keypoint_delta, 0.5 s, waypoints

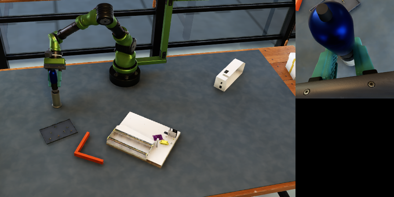R -360 1113 1270, 4 71 -70, -100 0 -6, 29. Camera 1243, 5 68 73, 100 -7 0

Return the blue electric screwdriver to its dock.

R500513500520501501478501499
